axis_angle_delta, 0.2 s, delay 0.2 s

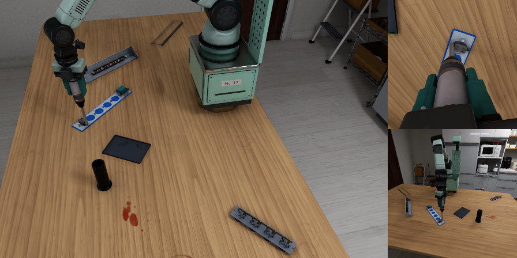R 542 63 169, 0 -1 -100, 97 -26 0, 37. Camera 345 1025 859, -17 -70 -70, -98 22 2

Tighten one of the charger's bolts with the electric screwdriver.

position: -0.1 0.1 0.1; rotation: -0.84 -0.54 0.00 0.7; gripper: 2.6
